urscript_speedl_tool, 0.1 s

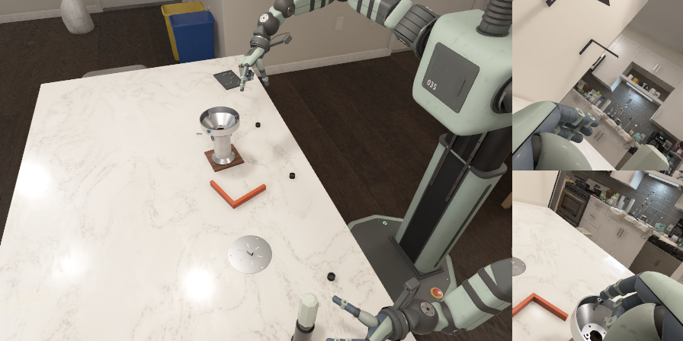R -8 585 975, 13 89 -43, -78 -17 -60, 61, tips 13 -11 103, 13 89 104, 5 37 63, -8 34 55. L 146 681 279, -93 -15 33, 30 17 94, 81, tips 12 8 104, 18 -87 105, 4 -87 106, -11 -88 102. Base. Camera 1613, 0 70 71, 100 1 0

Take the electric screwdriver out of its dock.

speedl(in_tool([0.000, 0.000, 0.000, 0.00, 0.00, 0.00]), a=5) # right
rq_move(61) # right
set_thumb([0.000, 0.000, 0.000]) # right
set_index([0.000, 0.000, 0.000]) # right
set_middle([0.000, 0.000, 0.000]) # right
set_ring([0.000, 0.000, 0.000]) # right
speedl(in_tool([0.002, -0.006, 0.005, 0.00, 0.00, 0.00]), a=5) # left
rq_move(2) # left
set_thumb([0.000, 0.000, 0.000]) # left
set_index([0.000, 0.000, 0.000]) # left
set_middle([0.000, 0.000, 0.000]) # left
set_ring([0.000, 0.000, 0.000]) # left
set_base([0.000, 0.000, 0.00])
